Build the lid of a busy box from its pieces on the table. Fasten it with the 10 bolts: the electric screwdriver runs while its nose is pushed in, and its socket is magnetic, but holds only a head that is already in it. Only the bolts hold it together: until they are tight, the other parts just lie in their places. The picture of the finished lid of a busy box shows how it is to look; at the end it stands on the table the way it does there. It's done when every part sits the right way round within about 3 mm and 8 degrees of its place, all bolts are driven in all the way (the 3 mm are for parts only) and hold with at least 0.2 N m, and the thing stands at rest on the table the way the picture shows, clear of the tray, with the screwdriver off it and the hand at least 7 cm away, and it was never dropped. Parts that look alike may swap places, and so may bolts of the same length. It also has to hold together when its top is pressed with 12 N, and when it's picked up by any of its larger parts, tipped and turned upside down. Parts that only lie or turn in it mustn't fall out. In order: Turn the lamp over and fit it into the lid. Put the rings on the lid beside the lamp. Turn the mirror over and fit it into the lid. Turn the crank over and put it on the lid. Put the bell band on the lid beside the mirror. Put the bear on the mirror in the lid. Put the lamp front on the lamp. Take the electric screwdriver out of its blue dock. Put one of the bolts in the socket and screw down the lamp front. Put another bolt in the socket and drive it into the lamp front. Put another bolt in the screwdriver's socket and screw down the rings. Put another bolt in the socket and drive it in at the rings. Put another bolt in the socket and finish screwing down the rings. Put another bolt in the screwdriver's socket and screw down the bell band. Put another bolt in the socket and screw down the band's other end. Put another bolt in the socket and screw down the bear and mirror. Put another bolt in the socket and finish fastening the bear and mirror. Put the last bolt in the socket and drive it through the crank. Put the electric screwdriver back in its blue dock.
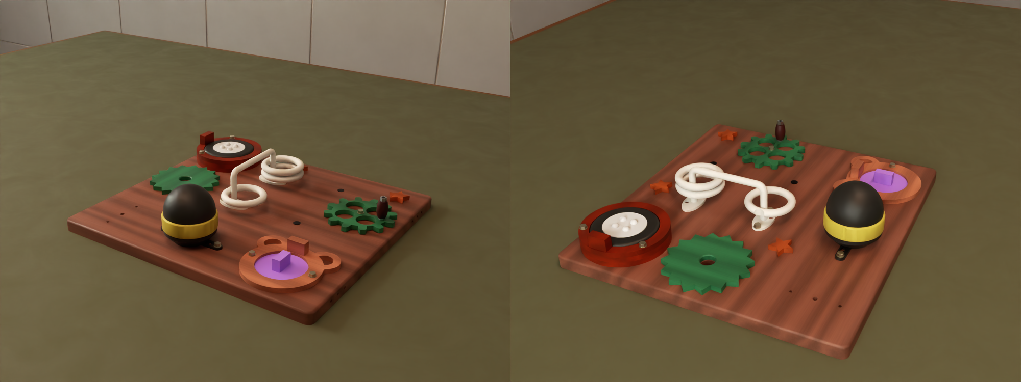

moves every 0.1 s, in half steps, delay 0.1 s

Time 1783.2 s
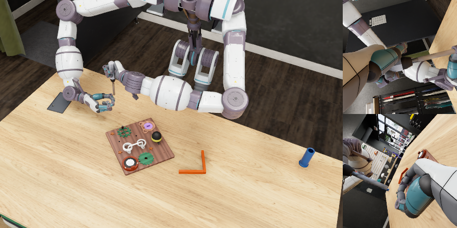C547 R444819571598493521521508403000t525549633i528564635m508554584e376750668 L427774572407533513490513401000t584382598i531458582m507456571e583760514

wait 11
Rt500502499
hold
hold
hold
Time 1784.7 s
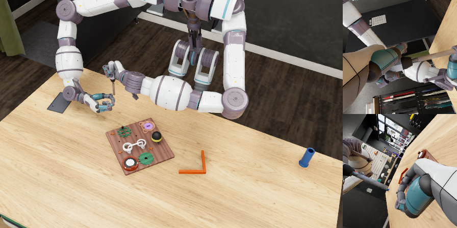C547 R444819571598493521521508403000t524549633i528564635m508554584e376750668 L427774572407533513490513401000t584382598i531458582m507456571e583760514

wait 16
L500500500
L500504500
L500512502
L500520502500502498500
L500524502
L500524502500502498500
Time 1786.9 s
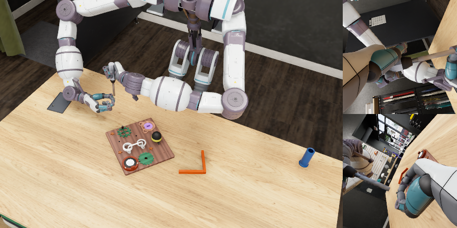C547 R444819571598493521521508403000t524549633i528564635m508554584e376750668 L427777572407533514490513401000t584382598i531458582m507456571e582761514

L500520502
L500514502
hold
L500502500
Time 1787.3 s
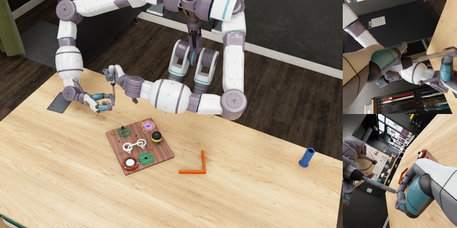C547 R444819571598493521521508403000t524549633i528564635m508554584e376750668 L427781572407533515489513401000t584382598i531458582m507456571e582764515

hold
L502500500
L502500500
hold
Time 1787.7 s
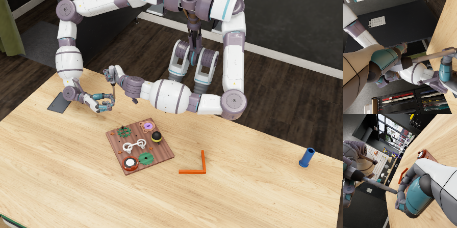C547 R444819571598493521521508403000t524549633i528564635m508554584e376750668 L427781572407534515489513401000t584382598i531458582m507456571e582764516

hold
hold
L500500500
hold
hold
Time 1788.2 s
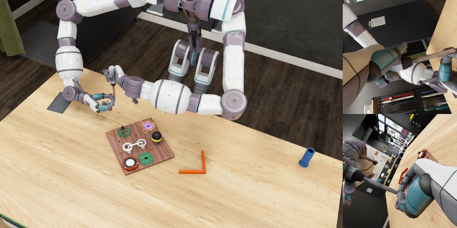C547 R444819571598493521521508403000t524549633i528564635m508554584e376750668 L427782572407534515489513401000t584382598i531458582m507456571e582764516

hold
Rt500502499 L500500500
L500502500
hold
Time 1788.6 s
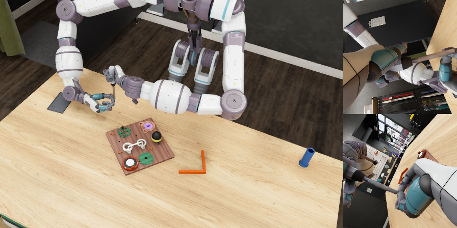C547 R444819571598493521521508403000t524549633i528564635m508554584e376750668 L427782572407534515489513401000t584382598i531458582m507456571e582764516

L500502502
R500498500
hold
hold
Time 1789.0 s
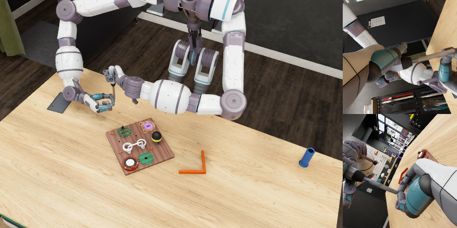C547 R444819571598493521521508403000t524549633i528564635m508554584e376750668 L427782572407534515489513401000t584382598i531458582m507456571e582764516

L502502500
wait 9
Rm500500501
hold
hold
Rm500500501
hold
hold
Rm500500501
hold
hold
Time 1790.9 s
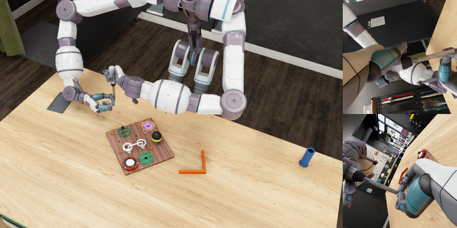C547 R444819571598493521521508403000t524549633i528564636m508554586e376750668 L427782572407534515489513401000t584382598i531458582m507456571e582764516

L500500500
L500498500
L502494500
L502488500
L502480500
L500474500
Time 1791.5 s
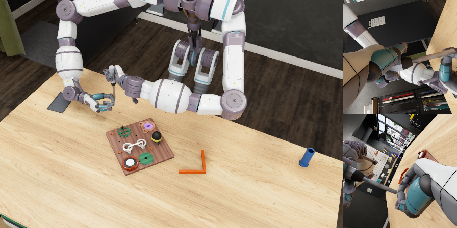C547 R444818571598493521521508403000t524548634i528564635m508554586e376750669 L427780572407533515489513401000t584382598i531458582m507456571e582763515

L500472500
R500502500i500500499 L500472500
Ri500501500m500500501 L500476500
Rm500500502 L500486502
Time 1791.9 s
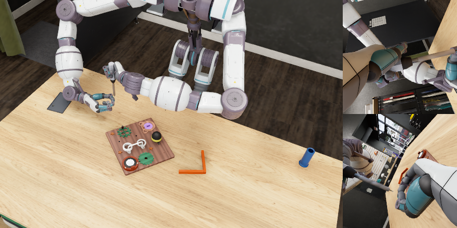C547 R444819571598493521521508403000t524549633i528564635m508554586e376750668 L427775572407534515489513401000t584382598i531458582m507456571e582761514

Ri500499500m500500501 L500496502500502500500
Ri500499500
Rm500500499
hold
